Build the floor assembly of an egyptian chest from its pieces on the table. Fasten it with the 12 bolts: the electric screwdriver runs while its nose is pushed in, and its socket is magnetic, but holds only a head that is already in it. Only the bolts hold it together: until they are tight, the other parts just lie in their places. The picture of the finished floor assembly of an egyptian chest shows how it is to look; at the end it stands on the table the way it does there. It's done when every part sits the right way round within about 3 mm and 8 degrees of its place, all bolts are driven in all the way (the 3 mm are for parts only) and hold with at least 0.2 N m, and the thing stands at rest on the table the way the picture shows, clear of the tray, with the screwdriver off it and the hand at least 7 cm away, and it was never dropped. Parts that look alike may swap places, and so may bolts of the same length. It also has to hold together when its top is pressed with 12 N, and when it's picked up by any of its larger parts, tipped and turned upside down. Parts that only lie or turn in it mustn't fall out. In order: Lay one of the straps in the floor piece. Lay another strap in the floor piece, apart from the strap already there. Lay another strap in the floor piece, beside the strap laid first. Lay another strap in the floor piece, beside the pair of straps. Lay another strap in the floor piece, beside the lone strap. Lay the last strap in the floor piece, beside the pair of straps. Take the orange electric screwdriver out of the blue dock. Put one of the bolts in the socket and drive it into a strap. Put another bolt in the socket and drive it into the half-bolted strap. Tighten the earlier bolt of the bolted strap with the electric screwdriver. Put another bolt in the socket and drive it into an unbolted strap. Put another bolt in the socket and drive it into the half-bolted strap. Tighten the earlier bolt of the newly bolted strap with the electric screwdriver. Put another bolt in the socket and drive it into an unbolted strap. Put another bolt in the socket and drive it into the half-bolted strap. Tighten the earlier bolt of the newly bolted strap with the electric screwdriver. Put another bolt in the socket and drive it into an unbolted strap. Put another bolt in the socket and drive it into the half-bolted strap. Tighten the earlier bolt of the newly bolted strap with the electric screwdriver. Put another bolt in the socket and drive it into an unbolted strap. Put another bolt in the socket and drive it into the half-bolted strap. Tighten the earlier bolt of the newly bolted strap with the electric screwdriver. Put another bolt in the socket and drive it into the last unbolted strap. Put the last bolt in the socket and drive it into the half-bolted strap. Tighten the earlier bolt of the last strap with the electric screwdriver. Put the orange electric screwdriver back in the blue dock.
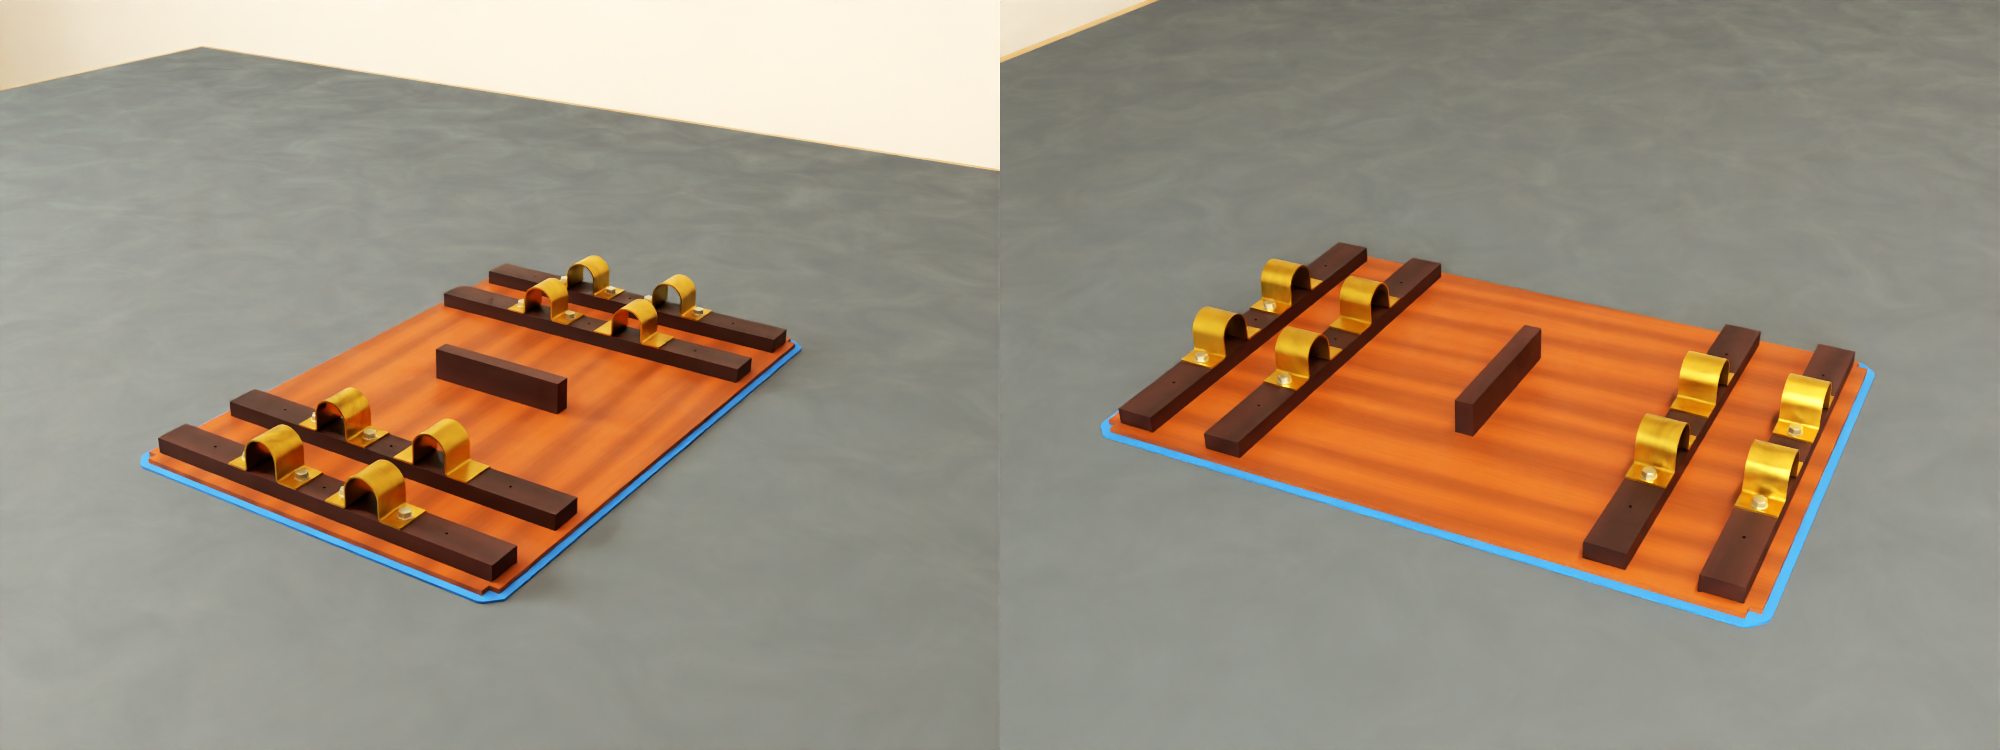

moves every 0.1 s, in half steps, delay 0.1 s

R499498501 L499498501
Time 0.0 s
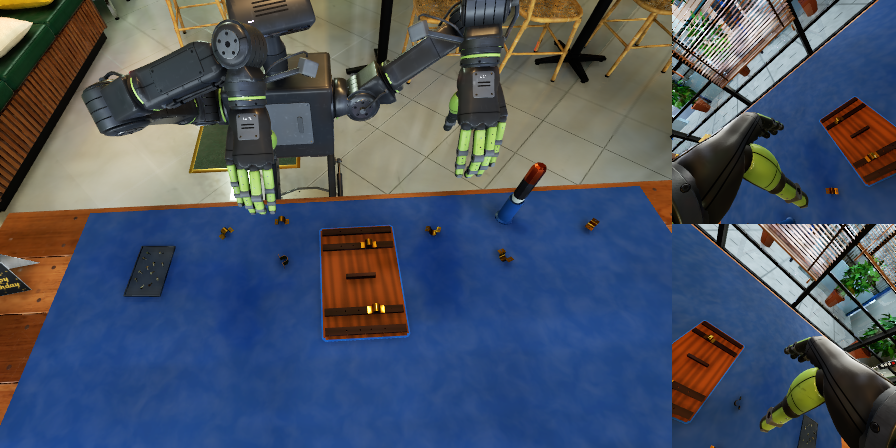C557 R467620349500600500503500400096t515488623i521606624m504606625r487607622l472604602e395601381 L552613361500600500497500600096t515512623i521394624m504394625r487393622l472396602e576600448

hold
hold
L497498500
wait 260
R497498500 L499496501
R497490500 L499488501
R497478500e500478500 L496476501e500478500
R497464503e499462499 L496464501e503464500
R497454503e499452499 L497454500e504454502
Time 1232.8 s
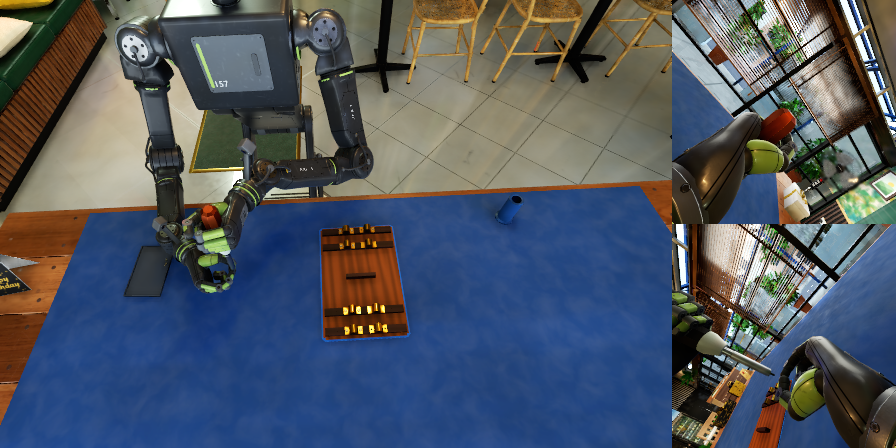C557 R439675329600493495495500400000t518540606i519550607m506545564r490542557l478541552e369684427 L427627324414486451450509586000t535436602i520463568m506464568r491468564l478470561e508673410

hold
hold
hold
hold
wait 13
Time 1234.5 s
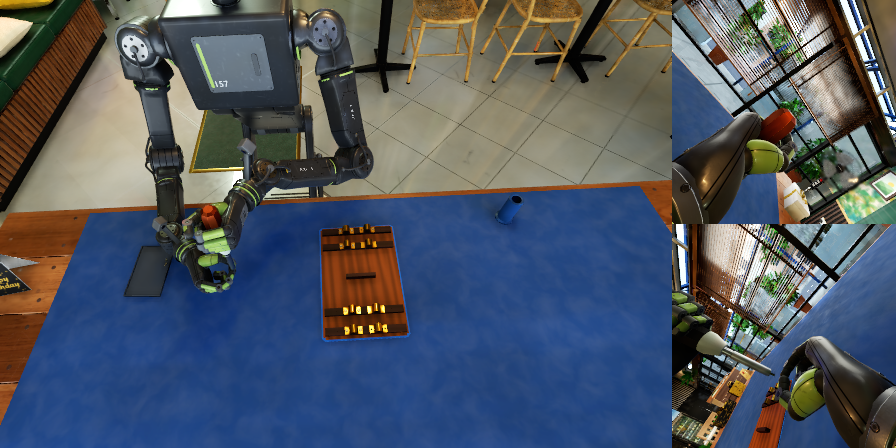C557 R439675329600493495495500400000t518540606i519550607m506545564r490542557l478541552e369684427 L427627324414486451450509586000t535436602i520463568m506464568r491468564l478470561e508673410

hold
hold
hold
hold
Lm499490491
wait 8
Lm500490491
hold
hold
hold
Li500490490
hold
hold
Li501490490
hold
hold
hold
hold
hold
R499498501 L503496503i502490490
R494498503t500501499i500501500m500499503r500499502l500500502 L507492502m500490491
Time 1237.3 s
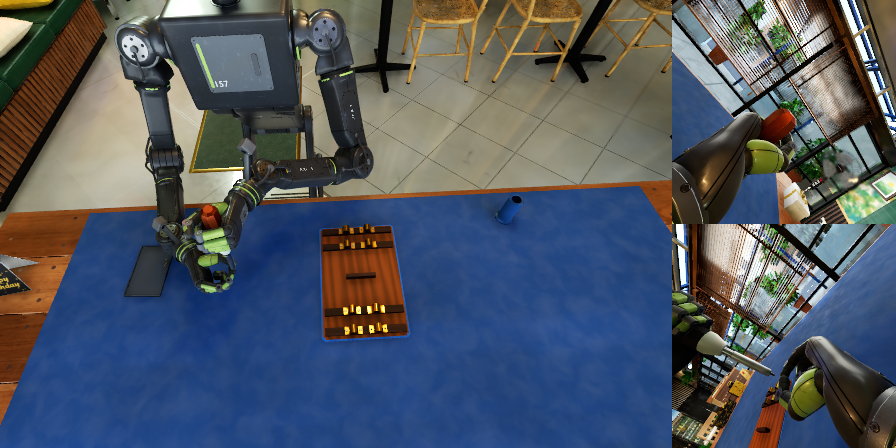C557 R439675329600493495495500400000t518540606i519550607m506545564r490542557l478541552e369684427 L427627324414486451450509586000t535436602i519463568m505464568r491468564l478470561e508673410

R489498503t499497500i499506501m500499504r500499504l500499503 L520488500
R483498502499498501500t500495501i499509501m500500506r500498508l501498506 L542488501500498497500e538488500
R479498501498494507500m500500504 L564494503502496496500e556486507
R480496500498488513500r500499505l500499504 L582500505502494496500e569486520
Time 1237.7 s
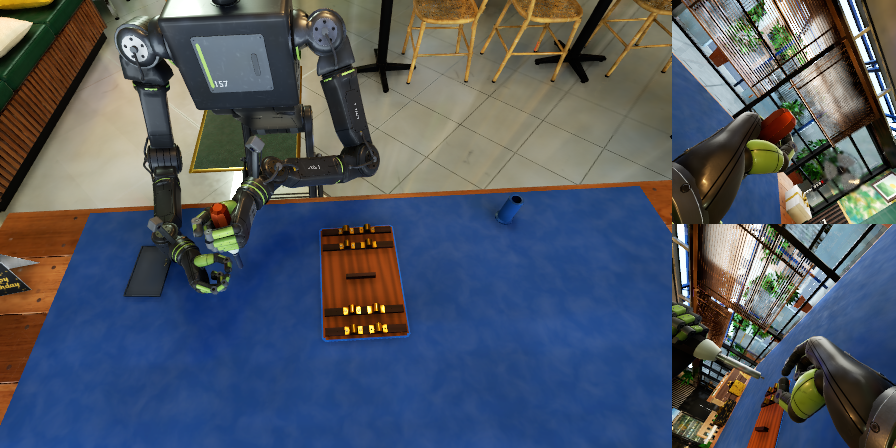C557 R436676329600494496496500400000t518537606i519557608m506544569r490540563l479539557e368683427 L434626324414487451449510586000t535436602i520463568m505464568r491468564l478470561e513672410

R483494500497482517500m500500502l500500502 L592506507500494497500e576486533
R487492498494476522500m500500502 L594510512500494497500
R490492498494474525500m500500502 L594512518502494496500e574486549
R490492498495474527500m500500502 L591514524502494496500e571484554
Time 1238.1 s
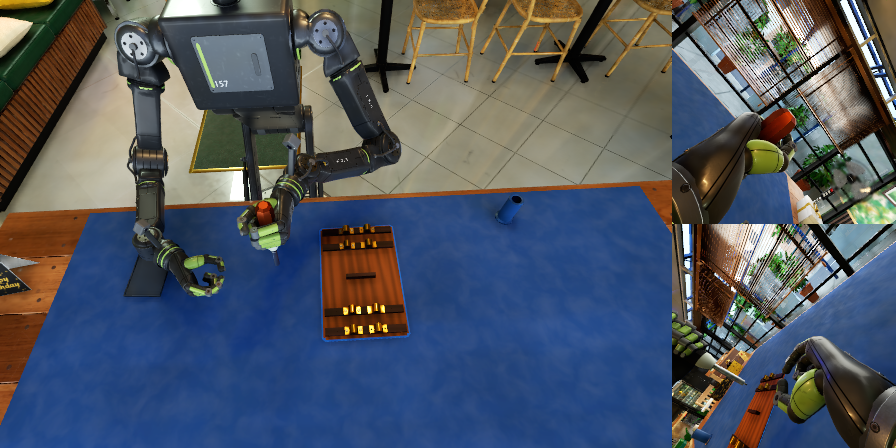C557 R433675328599508511511497401001t518535607i518559608m506544572r490540566l479539559e361679421 L454628326416489446445510583000t535436602i520463568m505464568r491468564l478470561e528669417

R487492498495474527500m500500502 L587518530502494496500
R487492498495474527500 L584520539502494496500
R489492500494476525500 L581524547500492497500e536504587
R490492498494476525500 L574526554500492497500e517514599
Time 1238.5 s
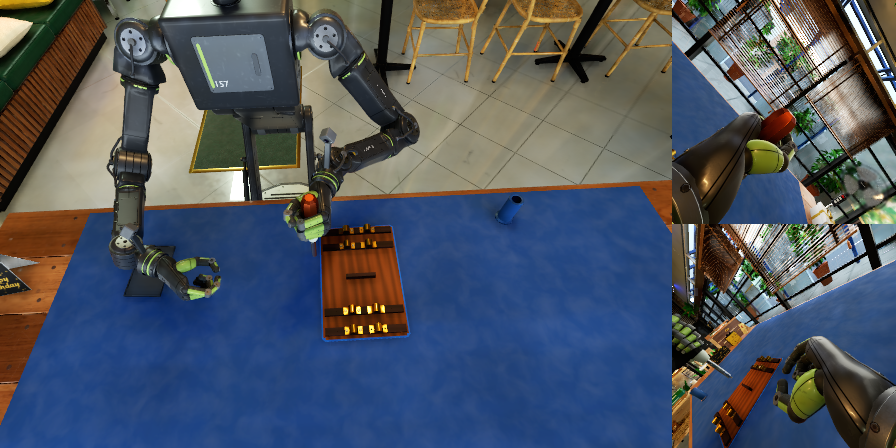C557 R430675329592528529530498405001t518535607i518560608m506544574r490540566l479539559e355671410 L473633332419491442442510581000t535436602i520463568m505464568r491468564l478470561e542667431

R490494498495478521500 L569530561502494496500
R493494501497486514500 L563532564502494496500
R496498501498492510500 L559536568500494497500i501490490
L552534572500494497500
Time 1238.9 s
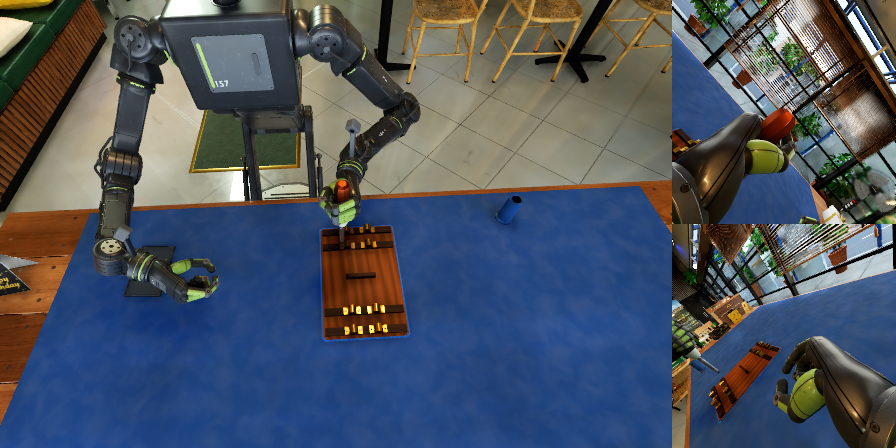C557 R428675329582541540543500410001t518535607i518560608m506544574r490540566l479539559e354664402 L490641347422493438438511577000t535436602i520463568m505464568r491468564l478470561e546668460

L548536573500494497500
R499496501 L542538568500494497500
L533540557501496499500
L520538539501496499500
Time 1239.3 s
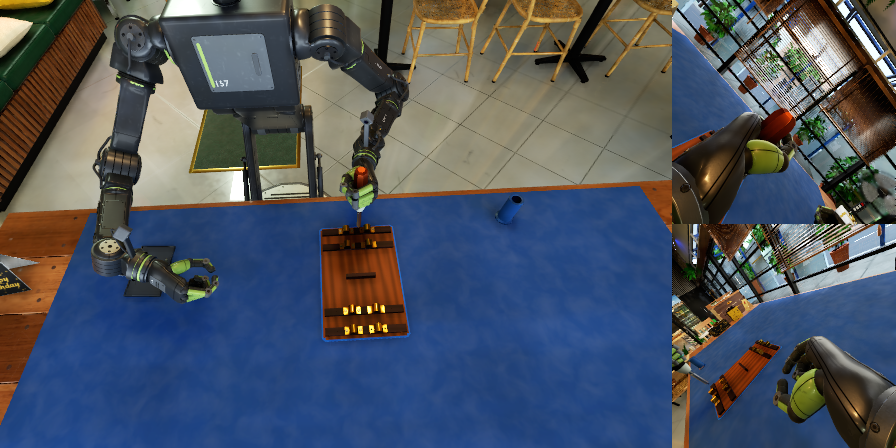C557 R428675329582542540544501410001t518535607i518560608m506544574r490540566l479539559e354664402 L499649361424495435435512575000t535436602i520463568m505464568r491468564l478470561e539667482

L511534520
L503522509
L500512503
L499506501
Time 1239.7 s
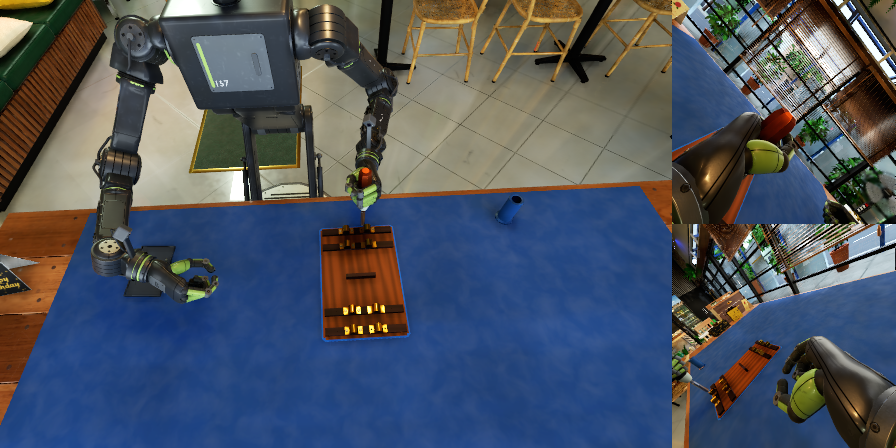C557 R428675328582542540544501410001t518535607i518560608m506544574r490540566l479539559e354664402 L501655364425495434434512574000t535436602i520463568m505464568r491468564l478470561e533669487

hold
hold
hold
hold
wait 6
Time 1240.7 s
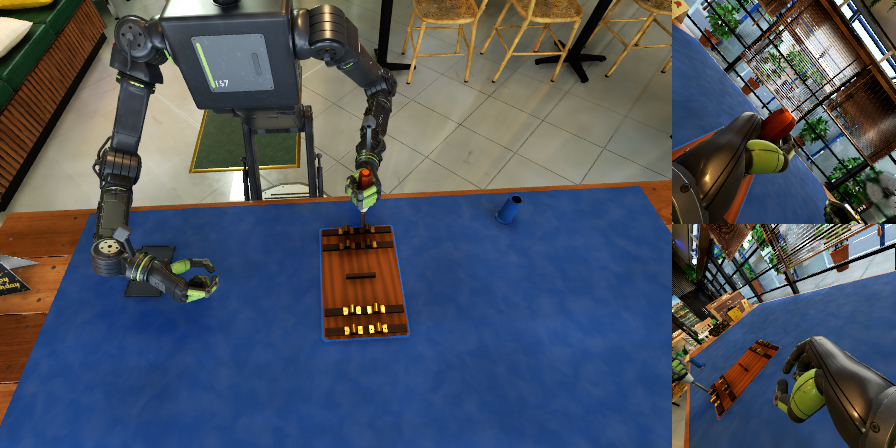C557 R428675328582542540544501410001t518535607i518560608m506544574r490540566l479539559e354664402 L501655364425495434434512574000t535436602i520463568m505464568r491468564l478470561e533669487

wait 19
Lr498489489
hold
hold
hold
hold
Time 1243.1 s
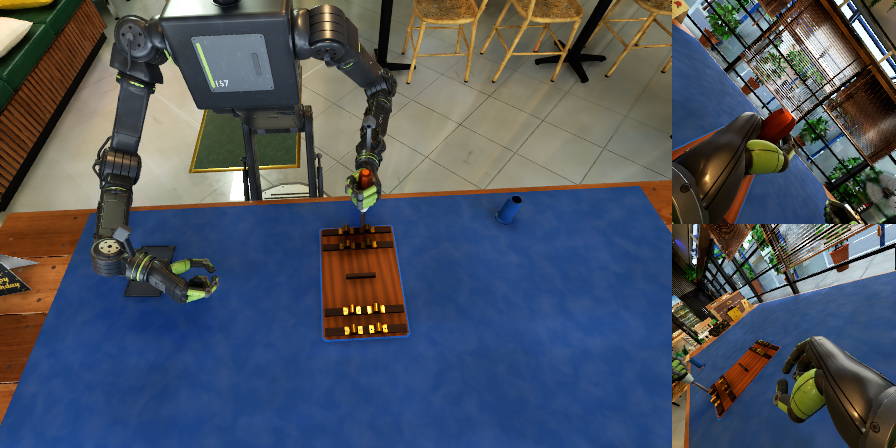C557 R428675328582542540544501410001t518535607i518560608m506544574r490540566l479539559e354664402 L501655364425495434434512574000t535436602i520463568m505464568r490468563l478470561e533669487

hold
hold
Lr499488490
hold
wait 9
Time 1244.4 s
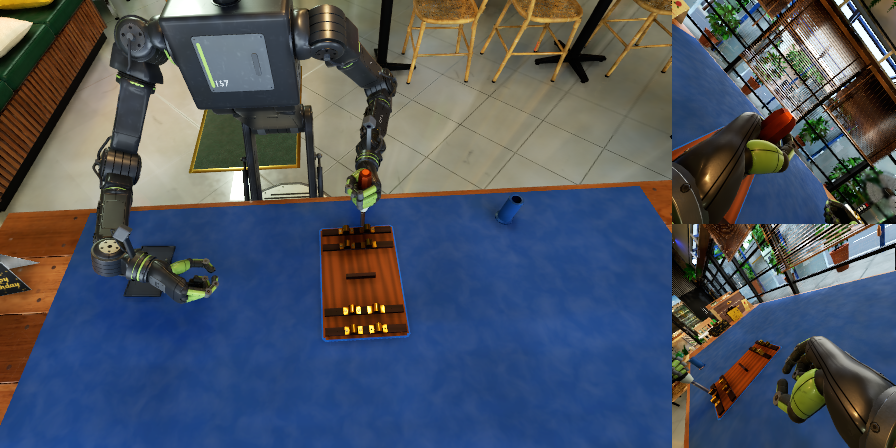C557 R428675328582542540544501410001t518535607i518560608m506544574r490540566l479539559e354664402 L501655364425495434434512574000t535436602i520463568m505464568r491468563l478470561e533669487

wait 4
L499498501
L499500501
L499502501
L499504501
L499508501
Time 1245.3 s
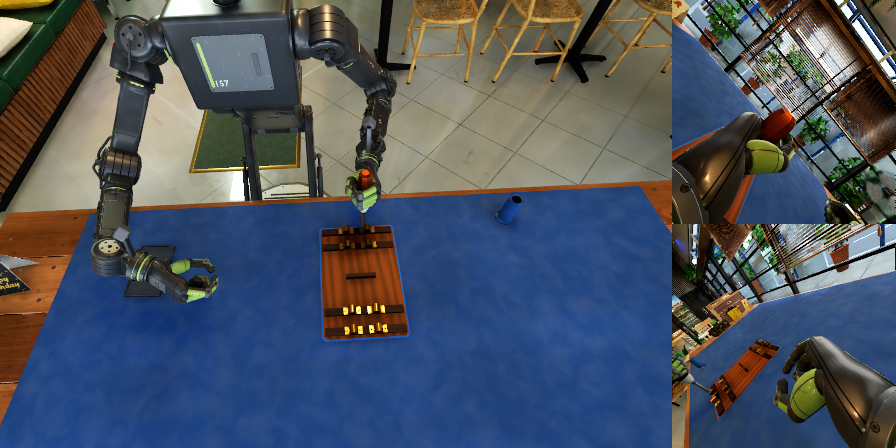C557 R428675328582542540544501410001t518535607i518560608m506544574r490540566l479539559e354664402 L501656364425495434434512574000t535436602i520463568m505464568r491468563l478470561e532670487

L499510501
L497508500
L497506500
L499504501
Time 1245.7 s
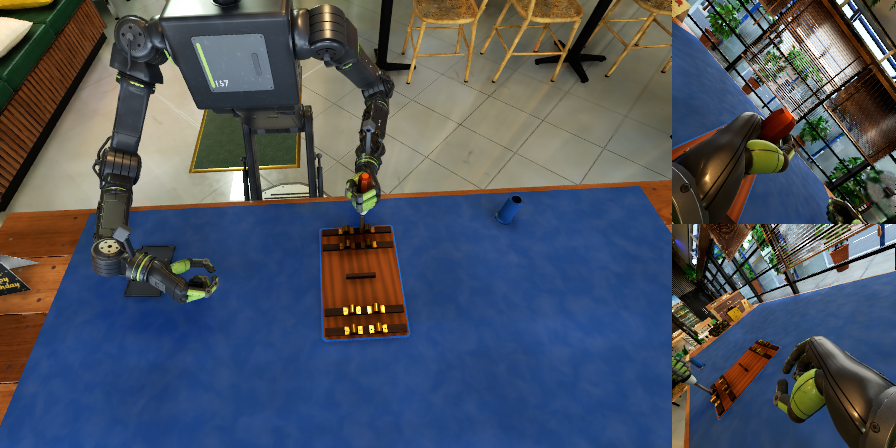C557 R428675328582542540544501410001t518535607i518560608m506544574r490540566l479539559e354664402 L500659363425495434434512574000t535436602i520463568m505464568r491468563l478470561e530671487

L499502501
L500500500
L500498503
Lr499488491
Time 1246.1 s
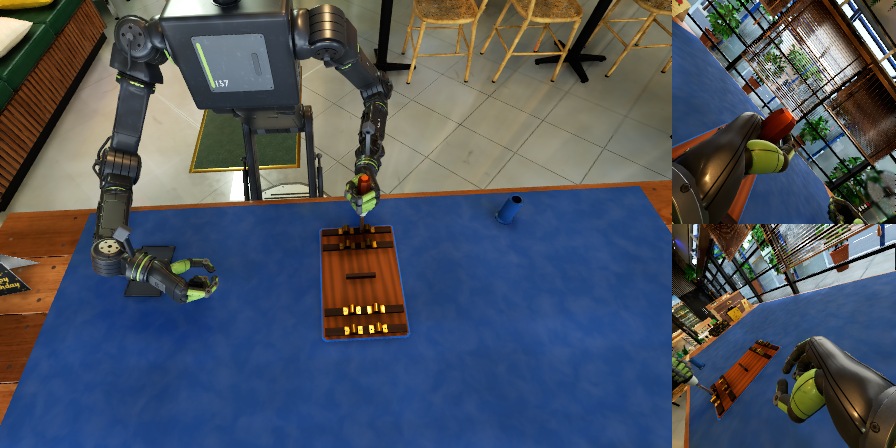C557 R428675328582542540544501410001t518535607i518560608m506544574r490540566l479539559e354664402 L500660363425495434434512574000t535436602i520463568m505464568r491468563l478470561e529671487

L498498504
L497498503
L496498501
hold
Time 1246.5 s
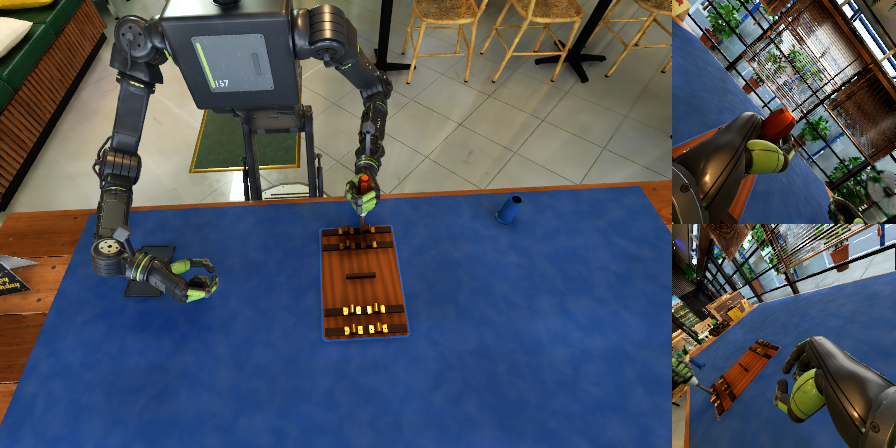C557 R428675328582542540544501410001t518535607i518560608m506544574r490540566l479539559e354664402 L500660363425495434434512574000t535436602i520463568m505464568r491468564l478469561e529672487

L497498500
Lr499489490
L499498499
L500498500
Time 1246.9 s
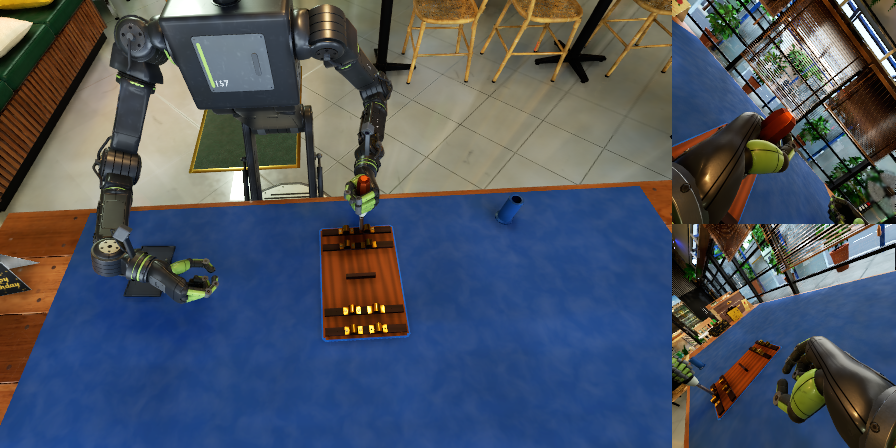C557 R428675328582542540544501410001t518535607i518560608m506544574r490540566l479539559e354664402 L500660363425495434434512574000t535436602i520463568m505464568r491468564l478469561e529672487

hold
hold
Lr498489490
L499496501
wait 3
L500498503
hold
hold
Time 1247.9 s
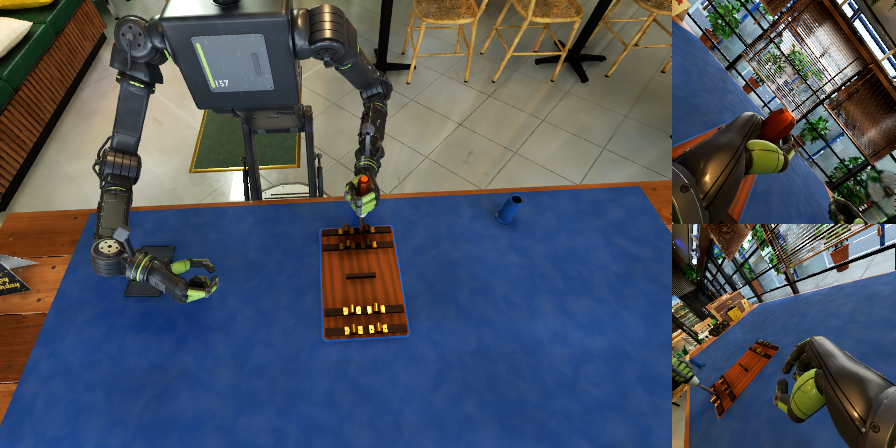C557 R428675328582542540544501410001t518535607i518560608m506544574r490540566l479539559e354664402 L500660363425495434434512574000t535436602i520463568m505464568r491468564l478469561e529672487

hold
hold
hold
hold
Lr499489490
hold
Li501490491
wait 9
Li501490490
hold
L499498501
hold
L499500501
L500500503
hold
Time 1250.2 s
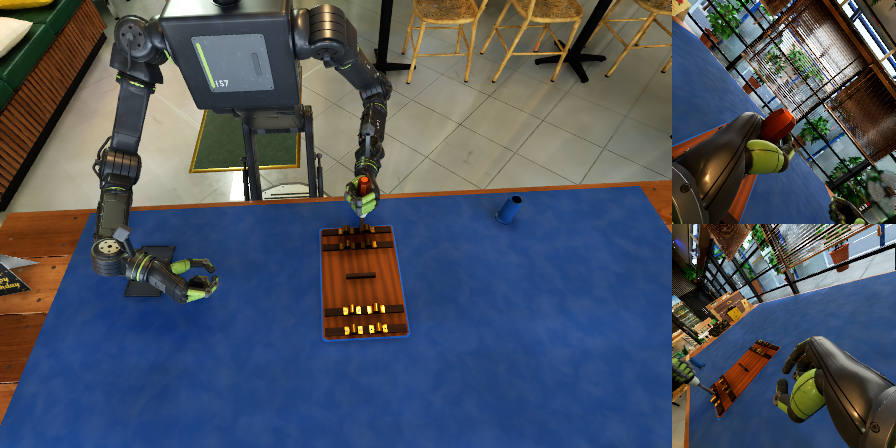C557 R428675328582542540544501410001t518535607i518560608m506544574r490540566l479539559e354664402 L500661363425495434434512574000t535436602i520463568m505464568r491468564l478469561e529672487

L501498504
hold
L498498504
L497498503
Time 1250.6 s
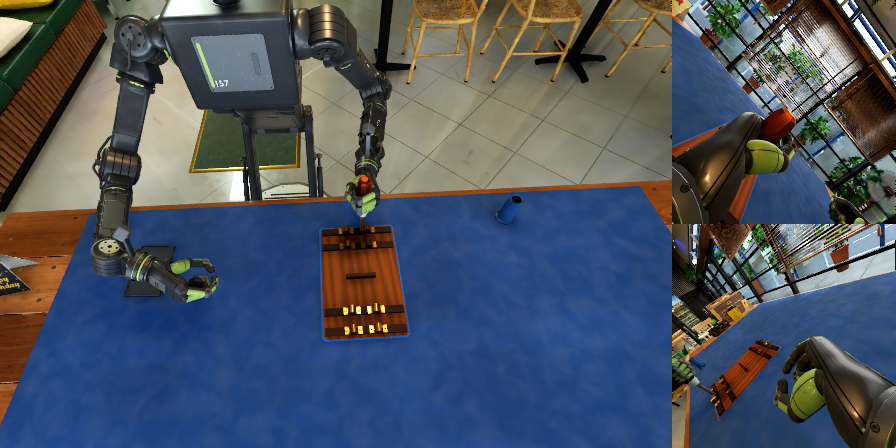C557 R428675328582542540544501410001t518535607i518560608m506544574r490540566l479539559e354664402 L500661363425495434434512574000t535436602i520463568m505464568r491468564l478469561e528672487

hold
L497498500
hold
L500498500
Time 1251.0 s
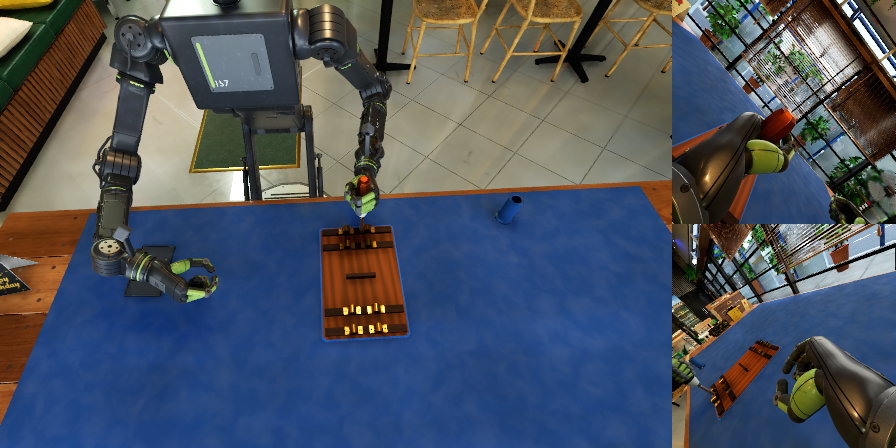C557 R428675329582542540544501410001t518535607i518560608m506544574r490540566l479539559e354664402 L500661363425495434434512574000t535436602i520463568m505464568r491468564l478469561e528672487

hold
L501498501
hold
L500498503
Li502490490
hold
L499498501
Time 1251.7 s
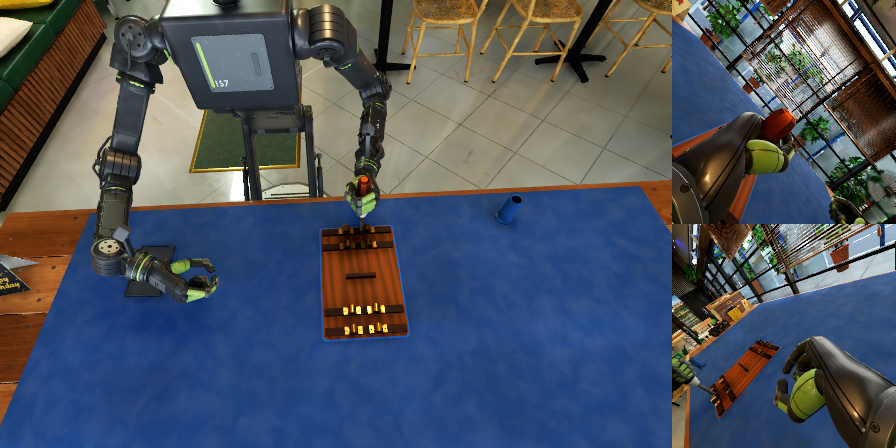C557 R428675328582542540544501410001t518535607i518560608m506544574r490540566l479539559e354664402 L500661363425495434434512574000t535436602i520463568m506464568r491468564l478470561e528672487

Lm500490491
hold
hold
hold
Li501490490
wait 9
L499500501
hold
L499504501i501490490
L497506500
L499508499
L500508500
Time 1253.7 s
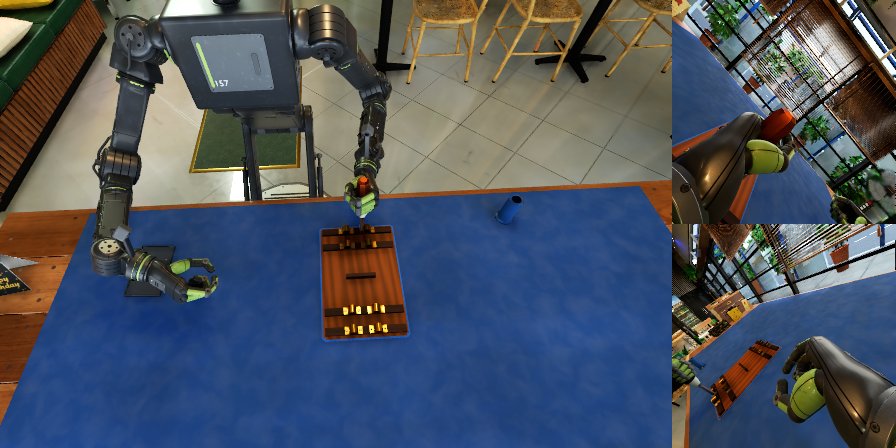C557 R428675329582542540544501410001t518535607i518560608m506544574r490540566l479539559e354664402 L500662363425496434434512574000t535436602i520463568m506464568r491468564l478470561e528672487

L500508500
L500508500
hold
hold
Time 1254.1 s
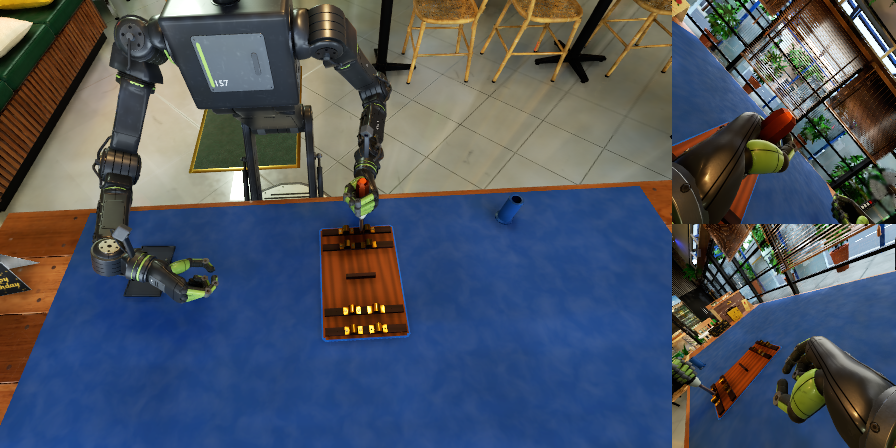C557 R428675329582542540544501410001t518535607i518560608m506544574r490540566l479539559e354664402 L500662363425496434434513574000t535436602i520463568m506464568r491468564l478470561e528672487

hold
hold
hold
Lm499490491
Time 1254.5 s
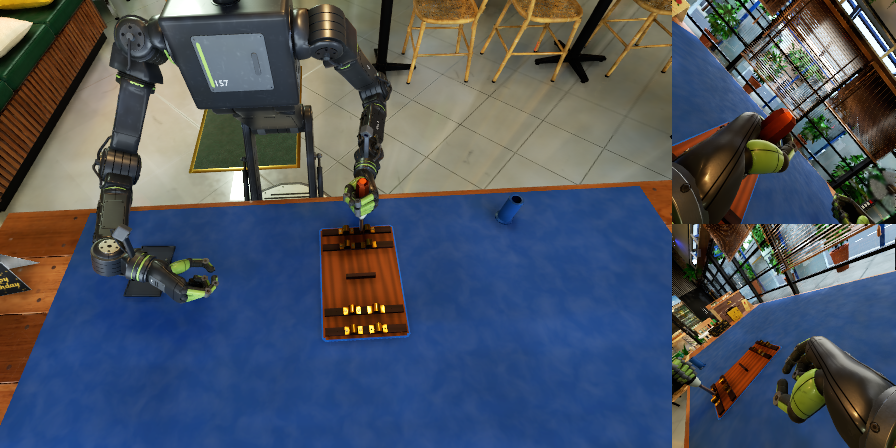C557 R428675329582542540544501410001t518535607i518560608m506544574r490540566l479539559e354664402 L500662363425496434434512574000t535436602i520463568m506464568r491468564l478469561e528672487

hold
L501504501
L501502501
L501498501
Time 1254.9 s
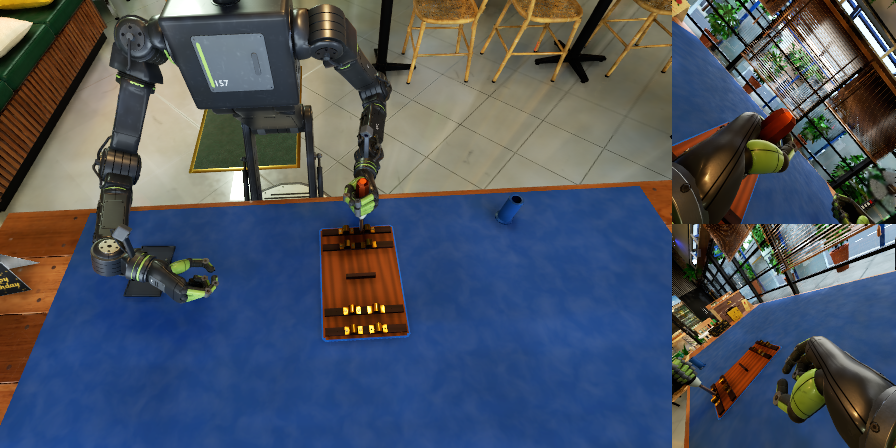C557 R428675329582542540544501410001t518535607i518560608m506544574r490540566l479539559e354664402 L500662363425496434434512574000t535436602i520463568m505464568r491468564l478469561e528672487

L501498501i500490490
L501498501
Lm500490491
hold
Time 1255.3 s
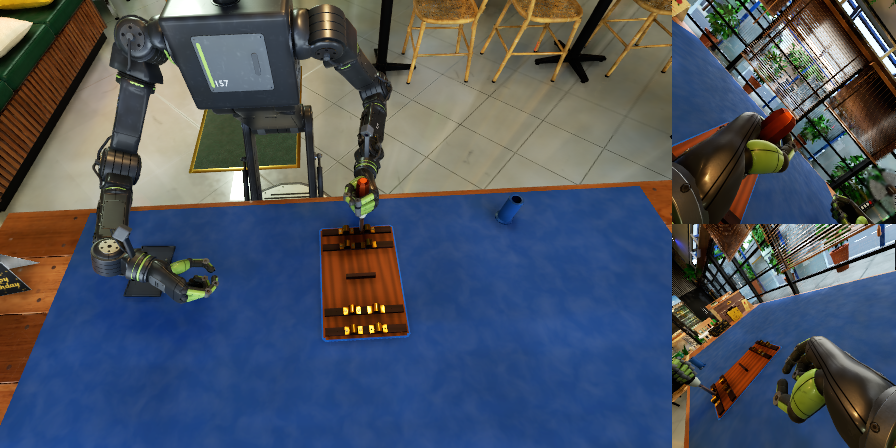C557 R428675329582542540544501410001t518535607i518560608m506544574r490540566l479539559e354664402 L500662363425496434434512574000t535436602i519462568m505464568r491468564l478469561e529672487

Li501490490
hold
hold
hold
hold
Li502490490
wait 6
Ri500499500
R496500504500504500500t500501499i500498499
R488504508499512501500t500504498i501496498m500500498r500501498l500500498
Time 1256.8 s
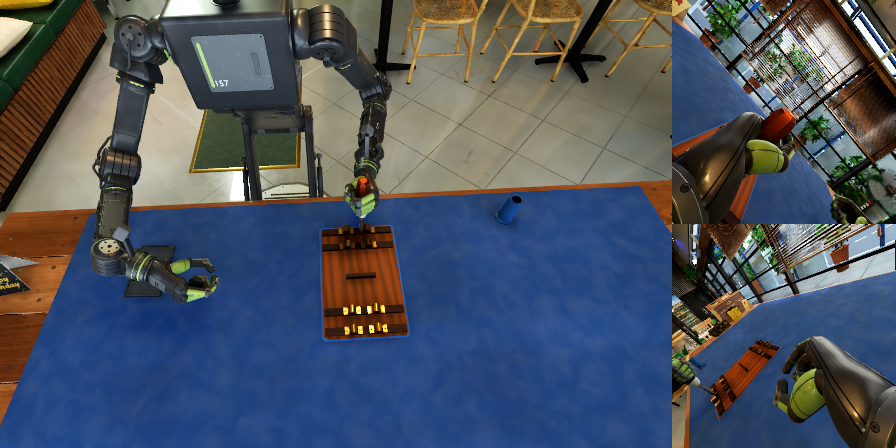C557 R428675329582542540543501410001t518535607i518559608m506544574r490540566l479539559e354664402 L500662363425496434434512574000t535436602i520463568m505464568r491468564l478469561e529672487

R477510514500526503500t500508496i501493496m500500497r500500497 L501504501
R467516520500542503500t501511494i502490495m500500497r500500497l501500497 L499506501r499489489
R458518529498552504500t501509495m500500497r500500497 L499508501
R455518531498554507500t501508496i501493497m500500497r500500497l501501498 L500508500
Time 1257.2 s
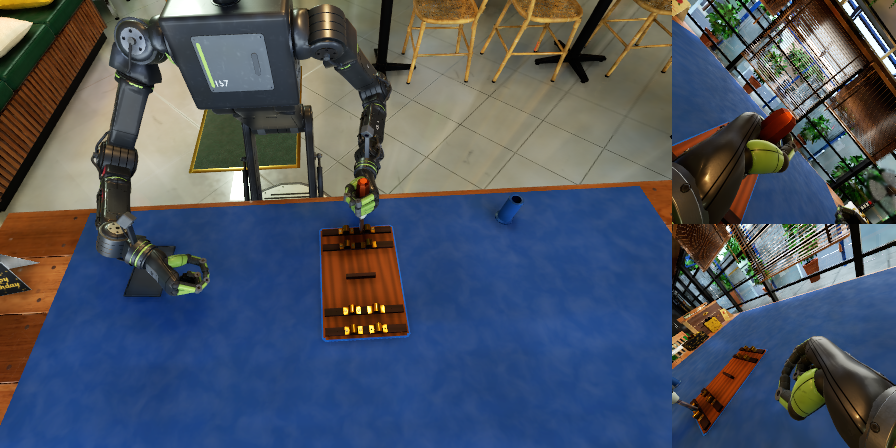C557 R422678331588544519521501402000t518542604i520553604m507544571r490540563l479539557e346667412 L500662363425496434434512574000t535436602i520463568m505464568r491468563l478469561e528672487

R457518533500554508500t501511494i501490495m500500497r500500497l500500498 L500508500
R460520533501552510500t503518488i503484490m500500497r500500497l500500498e499536589 Li501490490
R457520530502550514500t502517489i503485490m500500497r500500497l500500498 L503508500
R451526530507552519500t503519487i503483488m500500497r500501497l500501498 Lr498489490
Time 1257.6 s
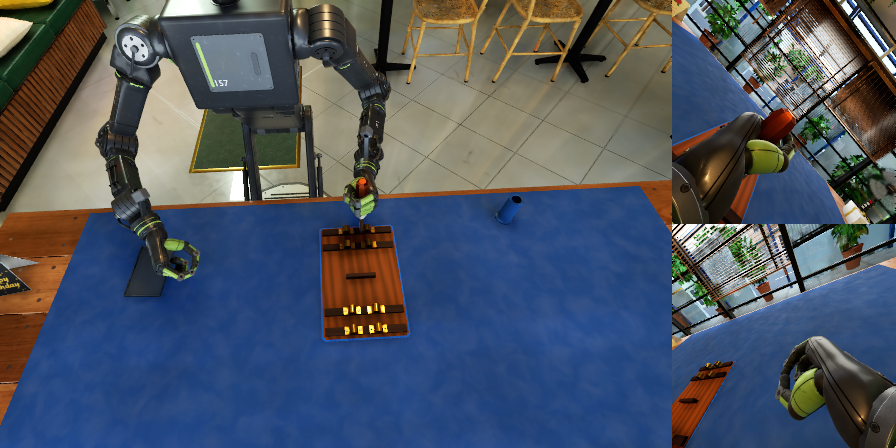C557 R413682337585551485482501402000t518542605i520552606m507544567r490540560l479539554e338672431 L500663363425496434434513574000t535436602i520463568m505464568r491468563l478469561e528672487

R444530531511554526500t504520486i504482487m500500497l500501498
R438532531516550532500t504520485i504481486 L501506499
R434532532522546534500m500501498r499501499l500501499
R436534531527538537500t504521484l500501499
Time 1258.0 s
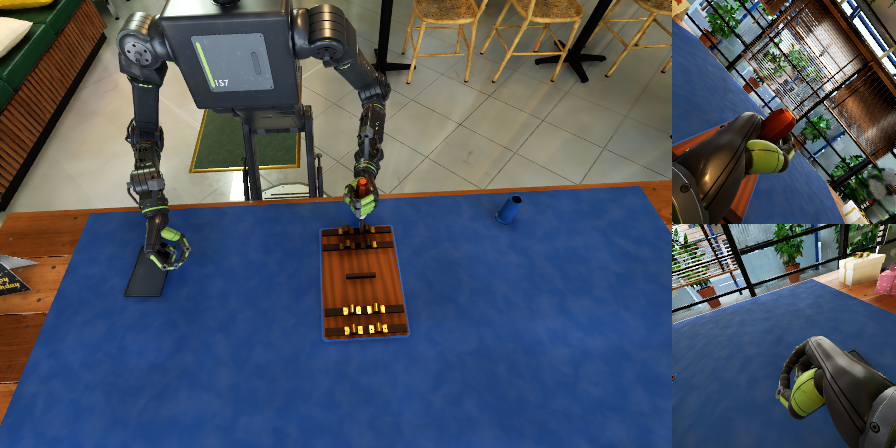C557 R399689343563568461447501415000t518543605i519552606m507544564r491541557l479541552e349681447 L500663363425496434434513574000t535436602i520463568m505464568r491468563l478469561e528673487

R438534528533532540500r499501499
R440534524537524542500i505481485r500501499
R444534523537516539500r500502499
R456534517533508532500i505480485
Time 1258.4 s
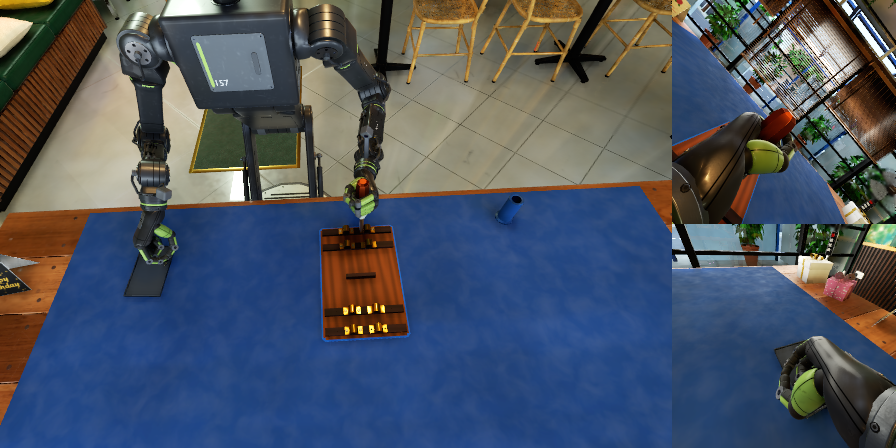C557 R385696350532590469430500429000t518543605i519552606m507545563r490542556l478542551e354683447 L500663363425496434434513574000t535436602i520462568m505464568r491468564l478469562e528673487

R471530511525504523500
R486522505515502513500 Ll500490484
R494512503 Li500490490
R500506500t504522483
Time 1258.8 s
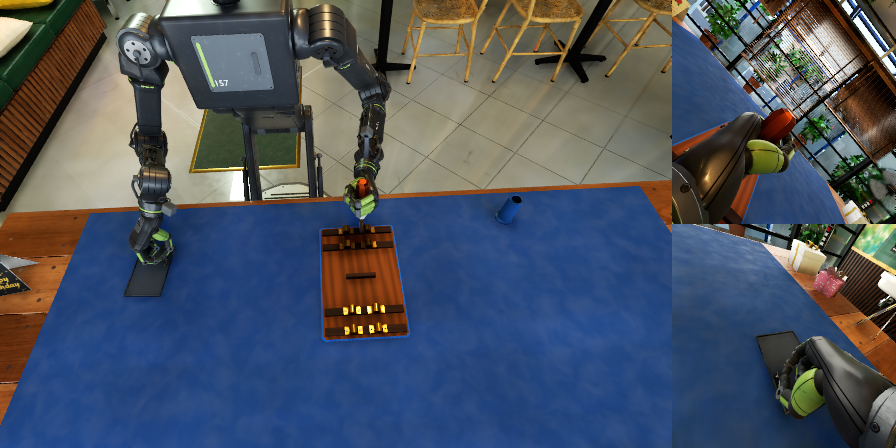C557 R379702353518597482428500431000t518542606i519552607m507545562r490543556l478542551e353682442 L500663363425496434434513574000t535436602i520462568m505464568r491468564l478469561e528673487

R500504500
L504502499500498503500i501490490
L504500499500494503500
L504498499500492503500
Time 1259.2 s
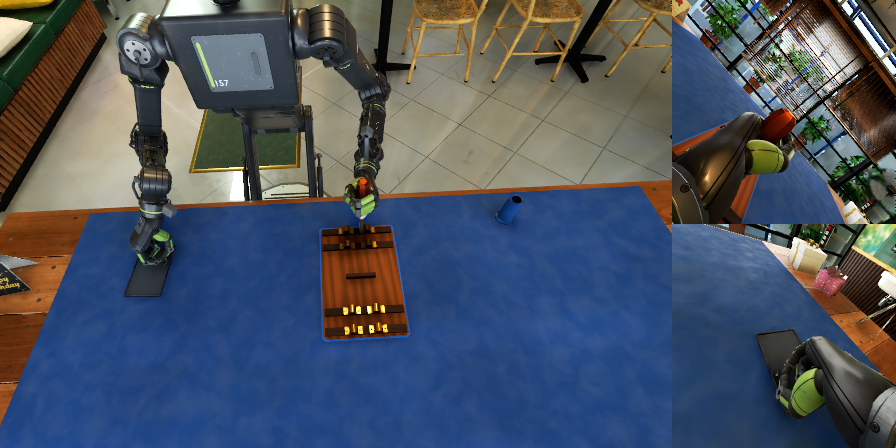C557 R378703353518597482428500431000t518543606i519552607m507545562r490543556l478542551e353683443 L500663363425496433434512574000t535436602i520462568m505464568r491468564l478469561e528673487

L504494499500492503500r499489490
L504490499
L503488500500496500500
L501484501
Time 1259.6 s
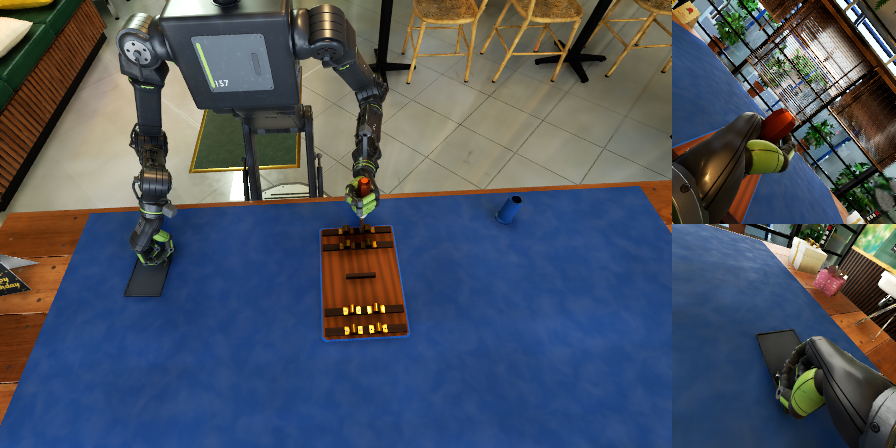C557 R379703352518597482428500431000t518543606i519552607m507545562r490543556l478542551e353683442 L501661362429495430430512570000t535436602i520462568m505464568r491468564l478469561e525674487

L499486501
hold
Li502490490
hold
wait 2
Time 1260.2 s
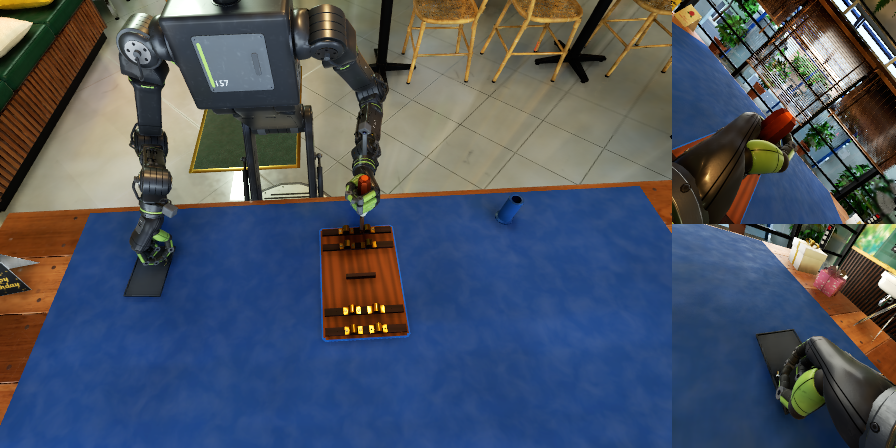C557 R379703353518597482428500431000t518543606i519552607m507545562r490543556l478542551e353683442 L501660362429495430430512570000t535436602i520462568m505464568r491468564l478470561e526674487

hold
hold
hold
Li501490490
hold
Ll499490485
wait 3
L499494501501502499500
L499488501501504499500
L501482501501508499500
L506480503501508499500
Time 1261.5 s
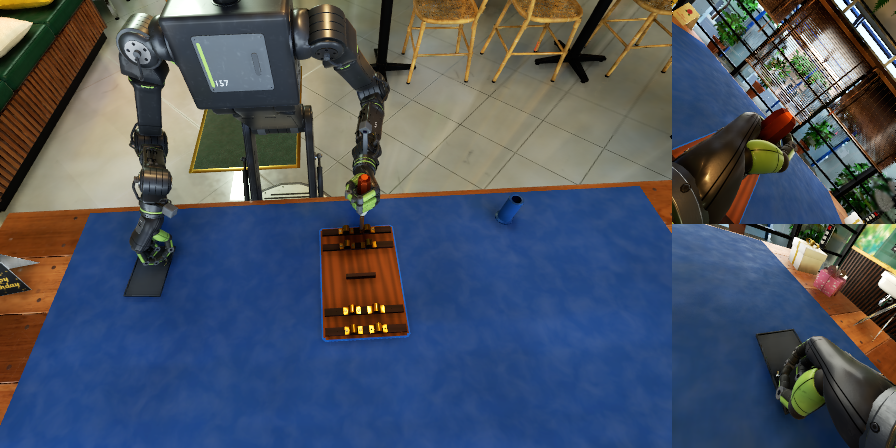C557 R379703353518597482428500431000t518543606i519552607m507545562r490543556l478542551e353683442 L501659363428495431431512572000t535436602i520462568m505464568r491468564l478470561e530672487

L517484503500506500500
L524488502
L525496501
L524502499l500490484
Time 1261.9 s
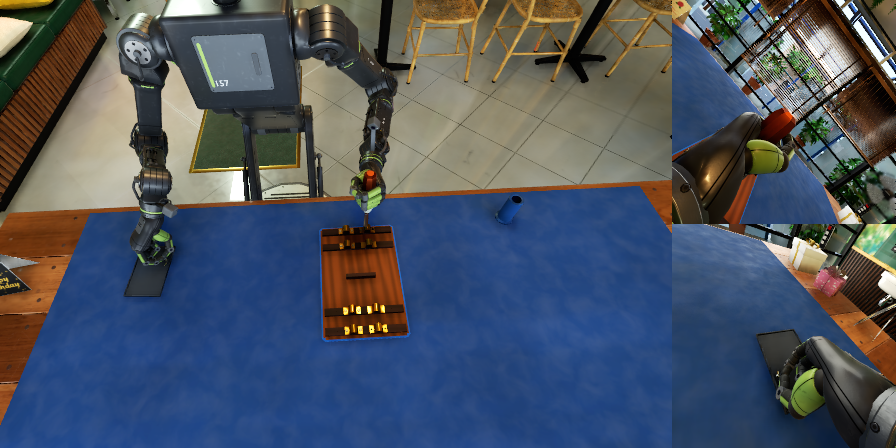C557 R379703353518597482428500431000t518543606i519552607m507545562r490543556l478542551e353683442 L505656363425494434434512574000t535436602i520462568m505464568r491468564l478470561e534668487

L518508499
L511512500m500490491
L503514500
L499514499
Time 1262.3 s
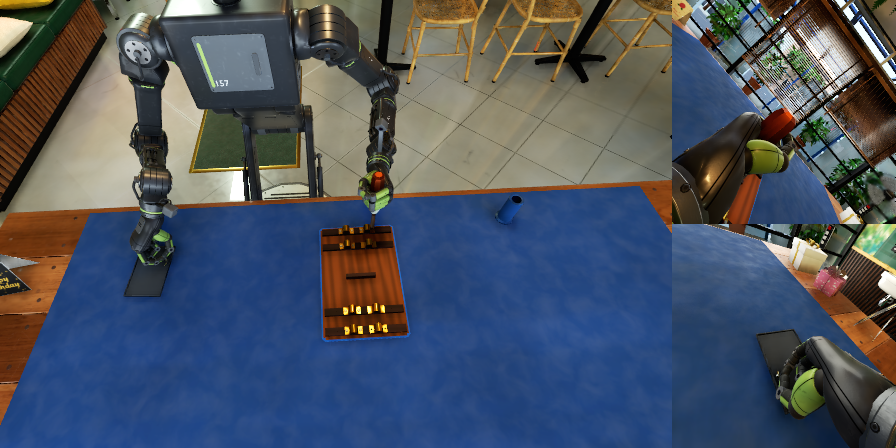C557 R379703353518597482428500431000t518543606i519552607m507545562r490543556l478542551e353683442 L508658363425494434434511574000t535436602i520463568m505464568r491468564l478470561e534668487

L499512499
L499512499e489508500
L497508500
L499508499
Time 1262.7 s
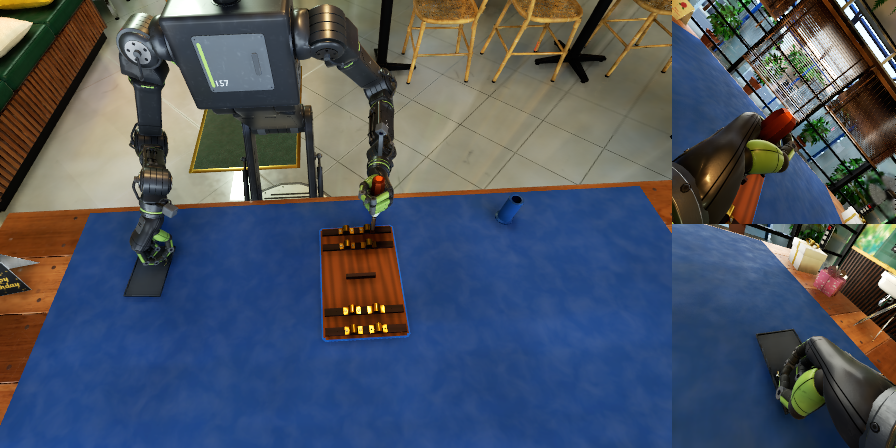C557 R379703353518597482428500431000t518543606i519552607m507545562r490543556l478542551e353683442 L508661363425494434434512574000t535436602i520463568m506464568r491468563l478470561e532670487

L499510499
L500510497
hold
hold
